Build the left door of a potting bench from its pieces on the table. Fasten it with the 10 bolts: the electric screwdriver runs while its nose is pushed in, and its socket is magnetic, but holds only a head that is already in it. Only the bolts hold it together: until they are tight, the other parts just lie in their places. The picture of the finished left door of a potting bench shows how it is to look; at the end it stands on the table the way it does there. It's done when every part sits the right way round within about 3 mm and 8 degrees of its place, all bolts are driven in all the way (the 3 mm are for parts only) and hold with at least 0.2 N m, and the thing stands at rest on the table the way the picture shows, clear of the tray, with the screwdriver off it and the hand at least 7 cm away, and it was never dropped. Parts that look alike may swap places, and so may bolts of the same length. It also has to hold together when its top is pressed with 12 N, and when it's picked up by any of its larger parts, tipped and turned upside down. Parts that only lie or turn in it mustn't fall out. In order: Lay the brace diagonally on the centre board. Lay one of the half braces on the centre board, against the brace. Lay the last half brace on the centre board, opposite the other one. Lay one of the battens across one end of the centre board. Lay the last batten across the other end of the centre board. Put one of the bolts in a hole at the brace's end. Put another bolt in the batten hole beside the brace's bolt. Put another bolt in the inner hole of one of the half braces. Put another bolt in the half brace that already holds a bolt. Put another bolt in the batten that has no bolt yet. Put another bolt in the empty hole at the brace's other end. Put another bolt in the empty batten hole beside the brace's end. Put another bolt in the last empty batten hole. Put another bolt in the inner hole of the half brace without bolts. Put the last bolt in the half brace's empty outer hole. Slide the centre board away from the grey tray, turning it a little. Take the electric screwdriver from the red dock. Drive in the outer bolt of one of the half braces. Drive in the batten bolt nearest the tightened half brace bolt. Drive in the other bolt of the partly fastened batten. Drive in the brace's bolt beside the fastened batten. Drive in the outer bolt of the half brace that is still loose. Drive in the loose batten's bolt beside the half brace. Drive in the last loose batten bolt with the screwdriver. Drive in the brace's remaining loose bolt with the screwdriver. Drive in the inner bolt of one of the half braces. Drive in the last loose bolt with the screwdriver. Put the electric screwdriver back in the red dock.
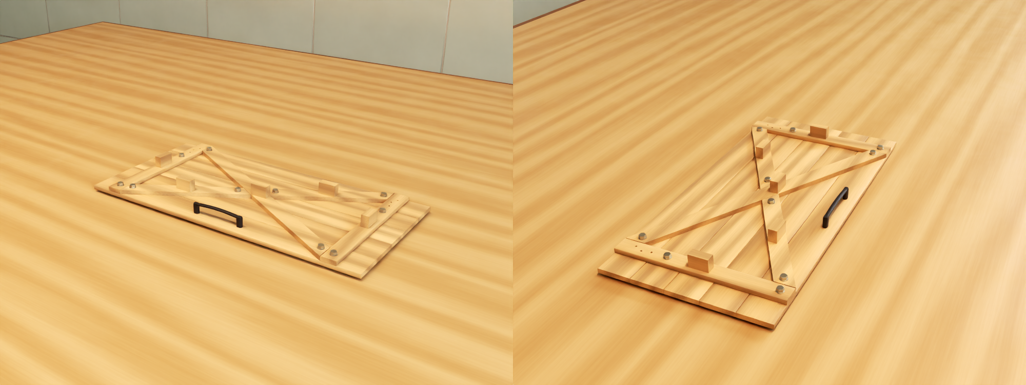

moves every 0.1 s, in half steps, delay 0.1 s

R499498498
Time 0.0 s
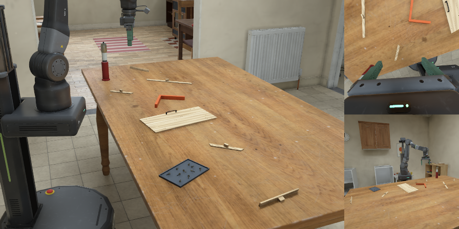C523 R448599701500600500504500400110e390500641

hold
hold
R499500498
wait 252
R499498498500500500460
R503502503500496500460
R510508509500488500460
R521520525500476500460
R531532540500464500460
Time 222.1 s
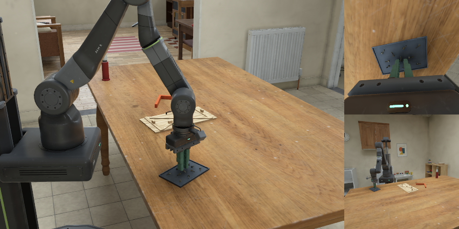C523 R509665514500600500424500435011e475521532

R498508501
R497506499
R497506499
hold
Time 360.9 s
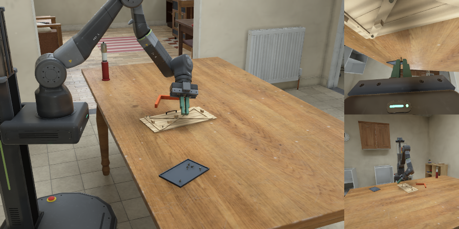C523 R514648594508567426597513522006e458535629

R521498588483468487500
R521498586485466486500
R521500586487466486500
R520500588487466486500
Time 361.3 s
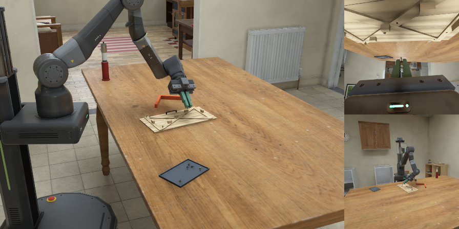C523 R519648614532554422590509543006e455539642

R520500588489464485500
R520500590492464484500
R520500588495464485500
R518500585495466485500
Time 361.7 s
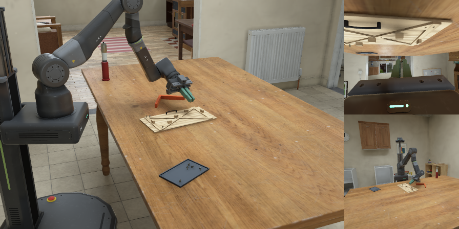C523 R523648634557542429577504564006e453544652

R514506571497470486500
R512518553499476490500
R507528533500484494500
R503532516501490496500
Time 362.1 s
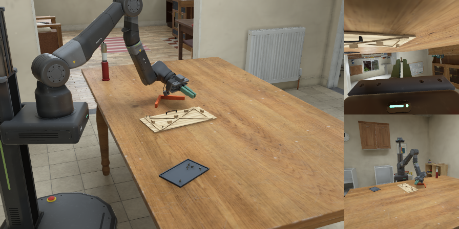C523 R526649648573535441563500578006e453548658

R499528504
R497520499
R497510499
hold
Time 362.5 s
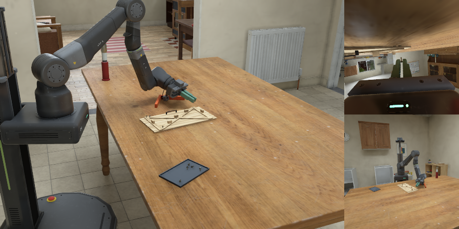C523 R527656652577533446558498582006e455554660

hold
hold
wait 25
R501502496
R504506492
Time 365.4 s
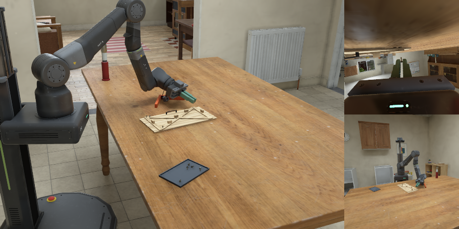C523 R527656652577533446558498582006e455554660

R504508492
R501508497
R498508501
R497508499
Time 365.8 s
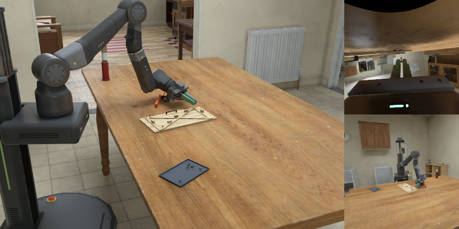C523 R528659651577533446558498582006e456556660

R499508498
R502506499
R501502502
R496500499
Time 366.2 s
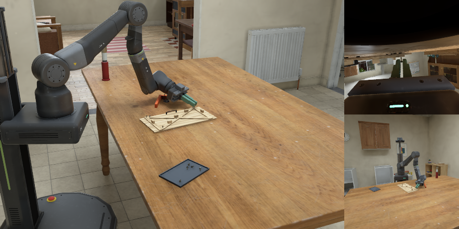C523 R528660652577533446558498582006e457557660

R495500498
R497500492
R502498493
R503498497
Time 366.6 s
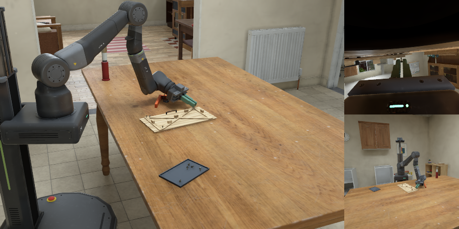C523 R528661651577533446558498582006e457558660

R503500501
R499500504
R497500503
R495502498
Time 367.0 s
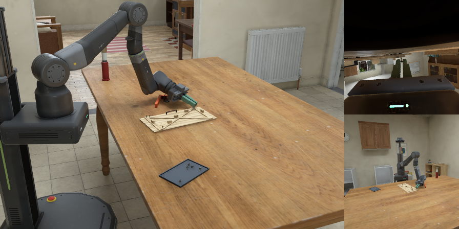C523 R528661651577533445558498581006e457558660

hold
R498502494
R501498497
R503498501
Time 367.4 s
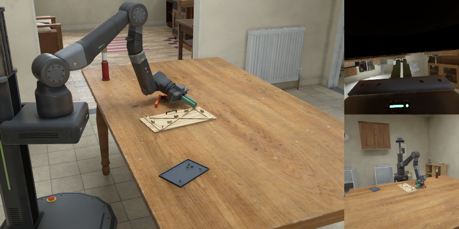C523 R528661651577533446558498582006e457558660

hold
R498500501
R497500499
R497500497
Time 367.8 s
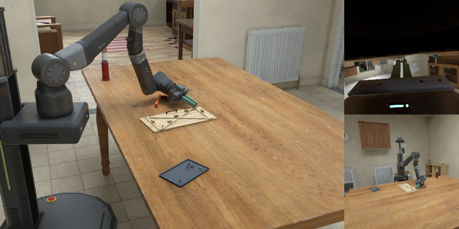C523 R528661652577533446558498581006e457558660

hold
hold
hold
hold
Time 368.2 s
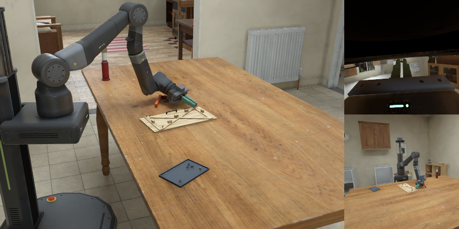C523 R528662651577533446558498582006e457558660

hold
hold
R499498498500500500514
R499498498500500500504
